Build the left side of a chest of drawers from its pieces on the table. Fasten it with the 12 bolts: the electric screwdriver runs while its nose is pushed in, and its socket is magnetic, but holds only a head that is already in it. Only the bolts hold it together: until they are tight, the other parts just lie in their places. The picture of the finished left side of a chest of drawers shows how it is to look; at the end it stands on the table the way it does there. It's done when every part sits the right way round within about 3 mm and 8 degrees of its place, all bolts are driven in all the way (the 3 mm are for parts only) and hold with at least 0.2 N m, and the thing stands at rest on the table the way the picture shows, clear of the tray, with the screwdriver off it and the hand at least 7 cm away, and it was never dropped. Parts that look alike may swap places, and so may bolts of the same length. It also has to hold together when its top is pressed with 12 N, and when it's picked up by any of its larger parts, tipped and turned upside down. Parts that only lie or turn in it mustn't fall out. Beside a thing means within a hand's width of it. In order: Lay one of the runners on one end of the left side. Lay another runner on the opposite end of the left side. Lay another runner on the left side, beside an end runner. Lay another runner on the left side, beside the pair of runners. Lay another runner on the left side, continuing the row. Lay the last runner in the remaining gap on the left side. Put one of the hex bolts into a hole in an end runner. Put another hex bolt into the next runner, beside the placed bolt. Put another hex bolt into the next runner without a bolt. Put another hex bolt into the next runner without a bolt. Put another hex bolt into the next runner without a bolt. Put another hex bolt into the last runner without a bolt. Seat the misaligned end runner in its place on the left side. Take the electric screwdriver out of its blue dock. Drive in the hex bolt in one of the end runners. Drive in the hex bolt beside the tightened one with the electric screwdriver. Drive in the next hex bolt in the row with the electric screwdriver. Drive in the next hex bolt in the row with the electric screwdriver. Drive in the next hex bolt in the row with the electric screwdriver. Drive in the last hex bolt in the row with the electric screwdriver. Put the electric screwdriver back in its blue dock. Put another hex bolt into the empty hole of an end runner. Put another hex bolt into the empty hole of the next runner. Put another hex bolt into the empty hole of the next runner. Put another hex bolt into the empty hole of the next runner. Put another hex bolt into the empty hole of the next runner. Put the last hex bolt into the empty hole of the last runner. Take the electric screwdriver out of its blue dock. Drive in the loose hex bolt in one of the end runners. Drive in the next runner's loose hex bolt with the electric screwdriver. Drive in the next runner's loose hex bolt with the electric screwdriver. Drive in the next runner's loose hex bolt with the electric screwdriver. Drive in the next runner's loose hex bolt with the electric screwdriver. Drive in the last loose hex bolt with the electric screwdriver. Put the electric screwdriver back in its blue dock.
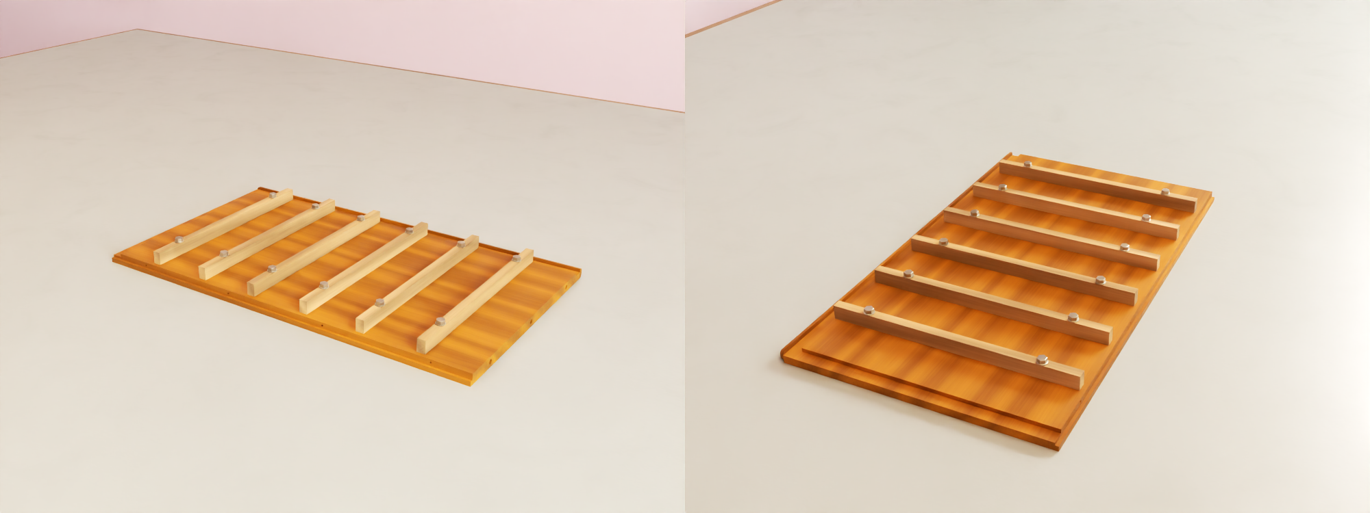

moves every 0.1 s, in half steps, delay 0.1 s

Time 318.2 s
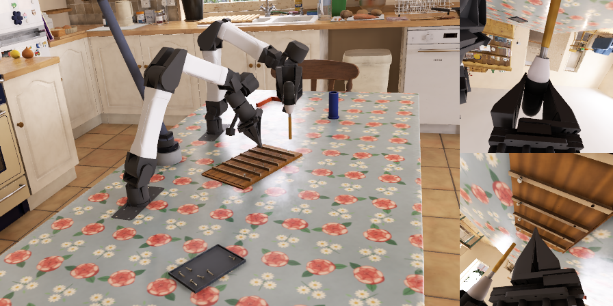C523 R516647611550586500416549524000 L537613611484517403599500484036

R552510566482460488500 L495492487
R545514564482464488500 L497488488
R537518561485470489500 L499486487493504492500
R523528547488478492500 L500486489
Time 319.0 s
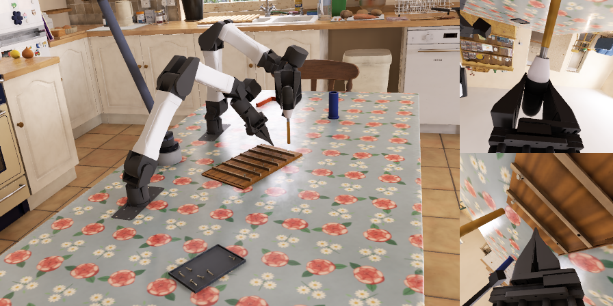C523 R525654626557582504418557494000 L536615610483516403599500483036

R479546495493498509500
R473554491491498516500
R461574488490498523500
R447594480487498533500
R431616473484498541500
R419630470482498548500
R413640464480498553500
R408644463481498555500
R408644463
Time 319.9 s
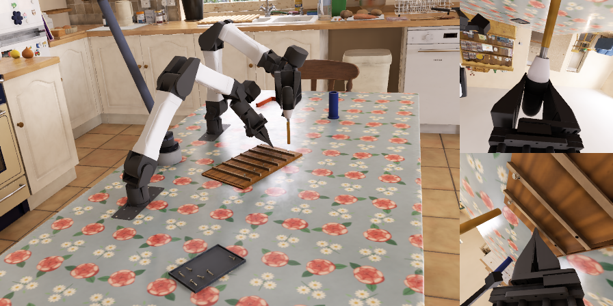C523 R524655626557582504418557494000 L536615610483516403599500483036

hold
hold
hold
hold
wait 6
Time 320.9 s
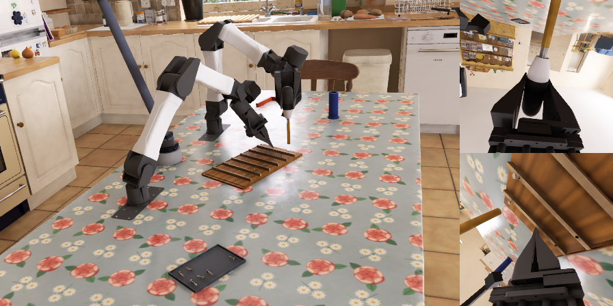C523 R524655626557582504418557494000 L536615610483516403599500483036

hold
L501486491
L500488489
L500492489
L501490487
L501492487
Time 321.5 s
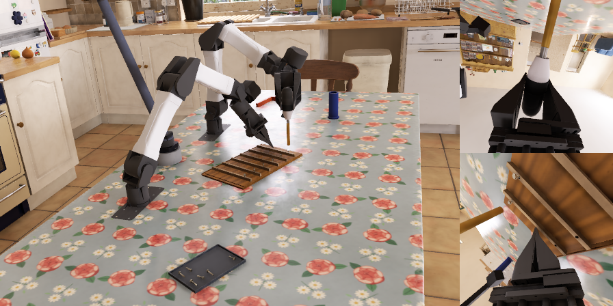C523 R524655626557582504418557494000 L536617610483516403599500483036

L499492487
L497494488
L497492488
L500490489
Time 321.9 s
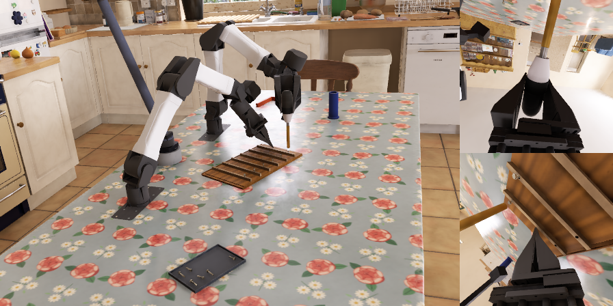C523 R524655626557582504418557494000 L535619609483516403599500483036

L501488491
L501490491
L502492493495502493500
L502496493496502495500
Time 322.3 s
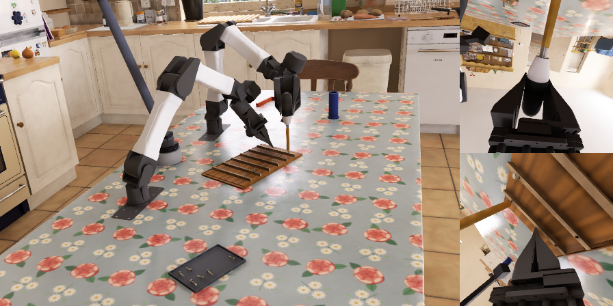C523 R524655626557582504418557494000 L535620609483516403599500483036

L502498493499502496500
L503494492499500496500
L510492492499498496500
L512494493
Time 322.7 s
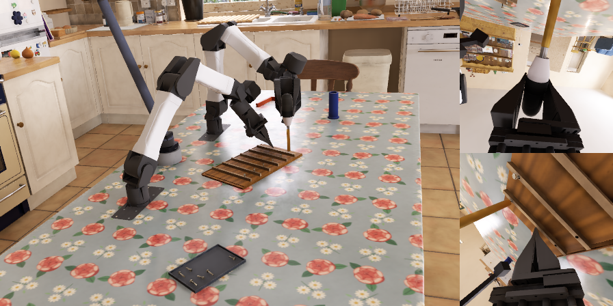C523 R524655626557582504418557494000 L535621608484516403599499483036

L510496494500498496500
hold
hold
hold
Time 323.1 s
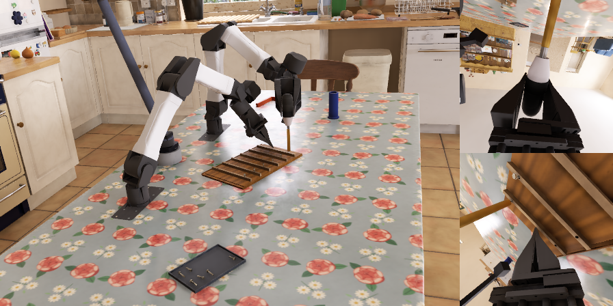C523 R524655626557582504418557494000 L536621608484517403599500484036

hold
hold
L509500496501498497500
L508514499503496503500
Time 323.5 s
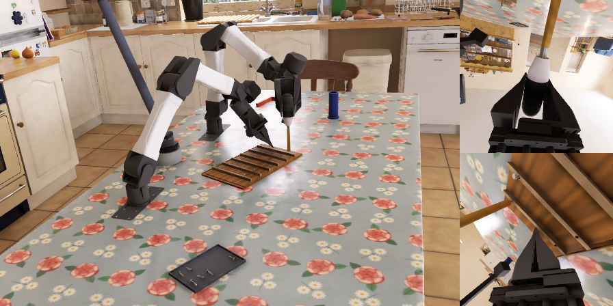C523 R524655626557582504418557494000 L536621608484517403599500484036

L506532504508494510500
L500556511516492518500
L494580517522490524500
L486598525527488530500
L480614531532486537500
L476620533534486538500
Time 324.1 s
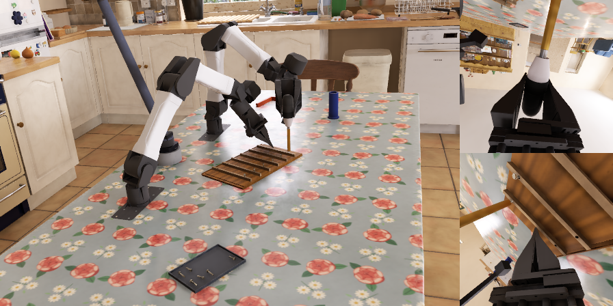C523 R524655626557582504418557494000 L536622608484517403599500484036

L475622534535484540500
L475624536
hold
L475624534
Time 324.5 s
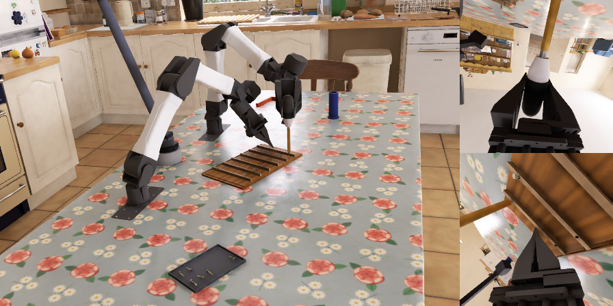C523 R524655626557582504418557493000 L536622608485517403599501484036

hold
hold
hold
hold
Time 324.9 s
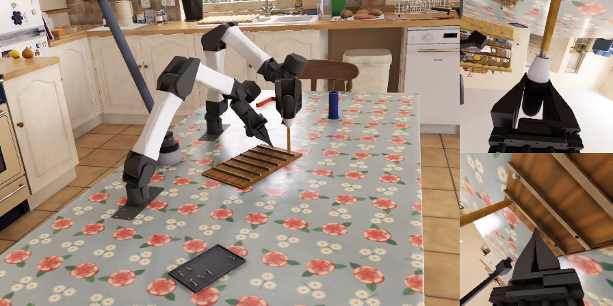C523 R524655626557582504418557493000 L536622608485517403599501484036

L475624534
hold
hold
hold
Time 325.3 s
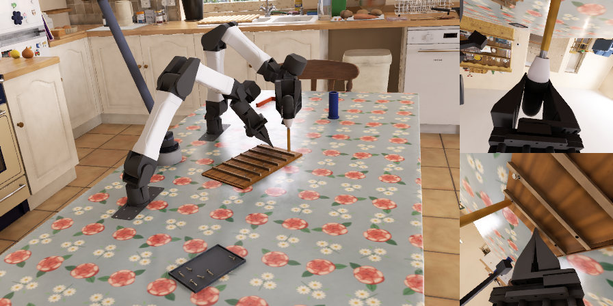C523 R524655626557582504418557493000 L536622608485517403599500484036

hold
hold
L475624534
hold
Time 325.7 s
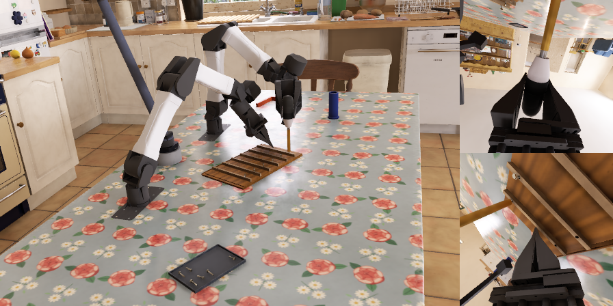C523 R524655626557582504418557493000 L536622608485517403599500484036

hold
hold
hold
hold
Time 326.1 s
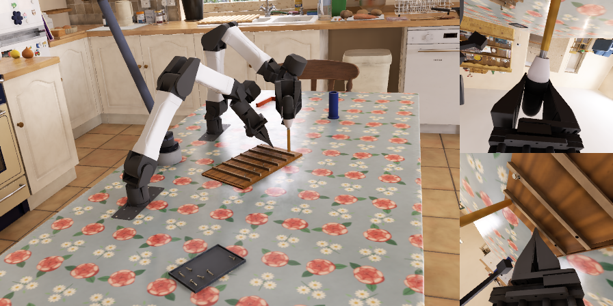C523 R524655626557582504418557493000 L536622608485517403599500484036

L475624534
hold
hold
L476624533
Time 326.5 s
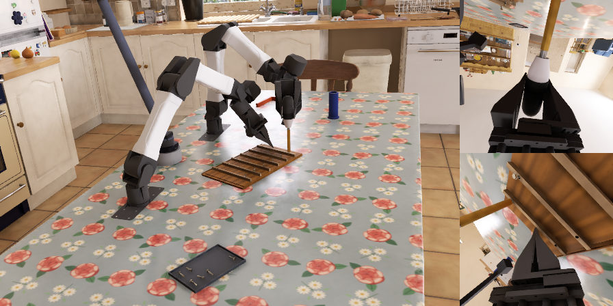C523 R524655626557582504418557493000 L536623608485517403599500485036

hold
hold
hold
hold
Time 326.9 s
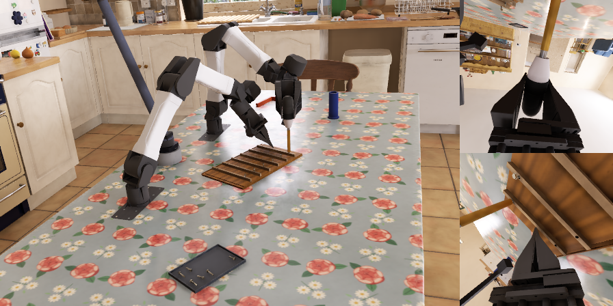C523 R524655626557582504418557493000 L536623608485517403599500485036

L476624533
hold
hold
hold
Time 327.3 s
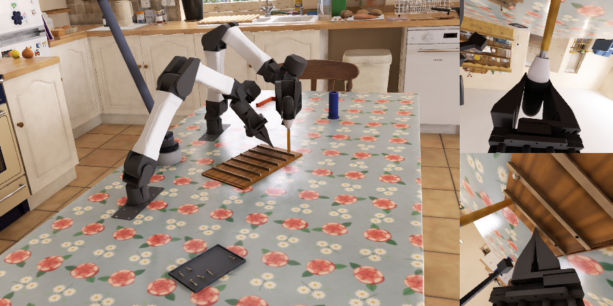C523 R524655626557582504418557493000 L536623608485517403599501485036

hold
hold
L475624534
hold
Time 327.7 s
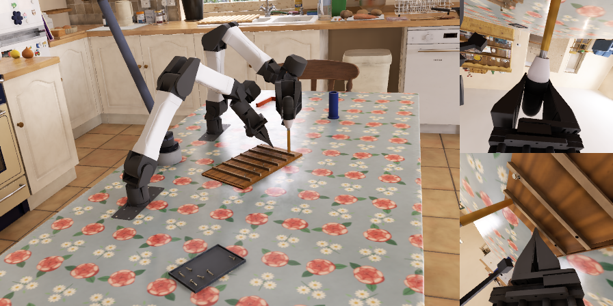C523 R524655626557582504418557493000 L536623608485517403599501485036

hold
hold
hold
hold
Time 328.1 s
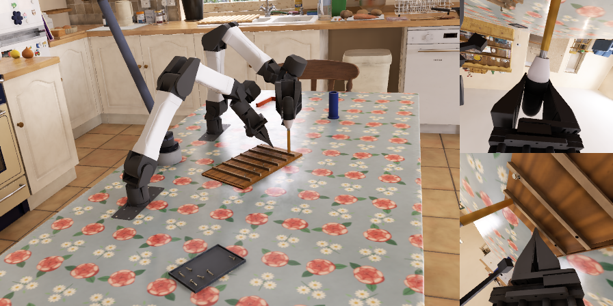C523 R524655626557582504418557493000 L536623608485517403599501485036

hold
hold
hold
hold
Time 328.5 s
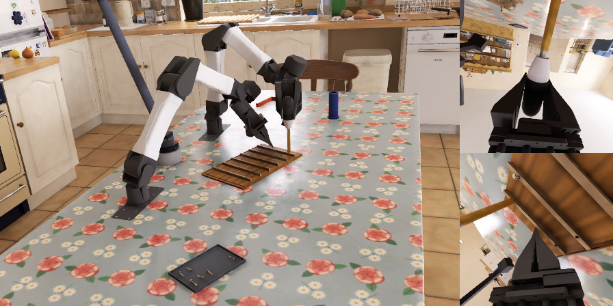C523 R524655626557582504418557493000 L536623608485517403599501485036

L475622534
hold
L475624534
hold
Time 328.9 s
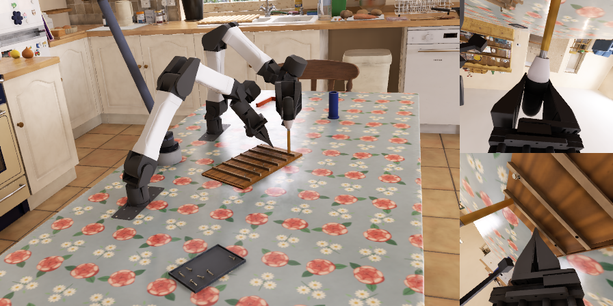C523 R524655626557582504418557493000 L536623608485517403599501485036

hold
hold
hold
hold
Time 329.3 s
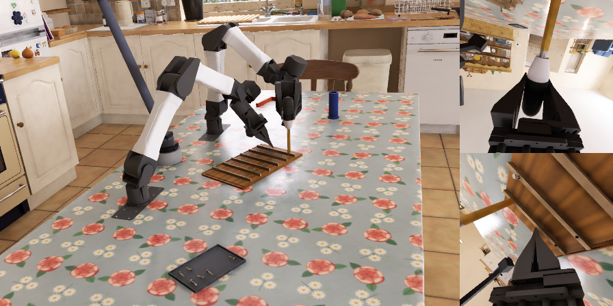C523 R524655626557582504418557493000 L536623608485517403599501485036

hold
hold
hold
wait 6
L481602527530490533500
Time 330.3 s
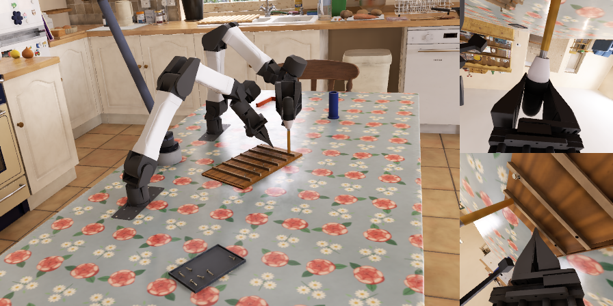C523 R524655626557582504418557493000 L536623608485517403599501485036

L487570516520494524500
L490546508513498516500
L497526508508498510500
L499508503503500503500
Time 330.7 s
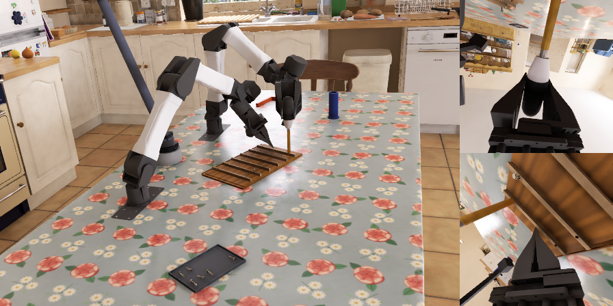C523 R524655626557582504418557493000 L536623608484516403599500484036

L501488497500500496500
L502462493493504488500
L505438491487506479500
L506416487483508472500
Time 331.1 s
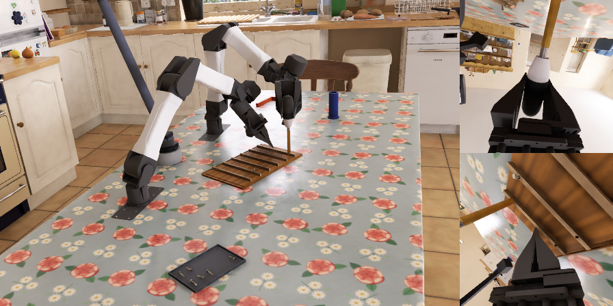C523 R524655626557582504418557493000 L536622608483516403599500483036

L505400485479510469500
L506390487477510468500
L506388487
L504398488480508471500
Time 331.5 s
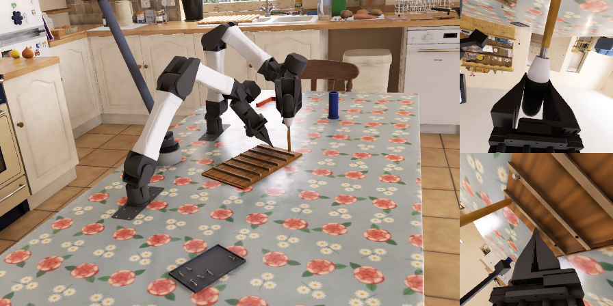C523 R524655626557582504418557493000 L536618608483514403598496482036

L502428493489506483500
L499456496494504491500
L495466498496504495500
L499464498495502493500
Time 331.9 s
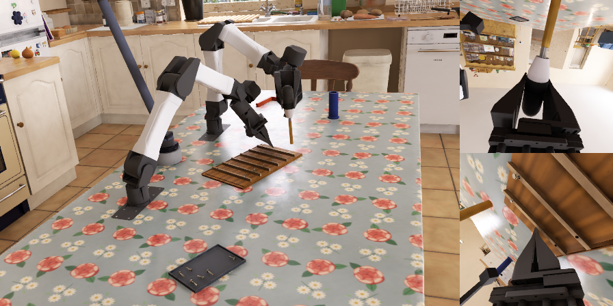C523 R524655626557582504418557493000 L536614608483515403598496482036

hold
hold
hold
hold
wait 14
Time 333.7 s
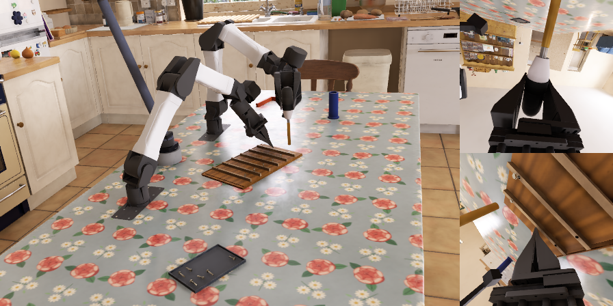C523 R524655626557582504418557493000 L536615608483515403598498482036

hold
hold
hold
hold
hold
hold
hold
hold
hold
hold
L506456493
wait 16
R416634467483498550500 L500458489490506487500
R428618470485500543500 L492462484491512488500
R446594478487500533500 L483462479491518488500
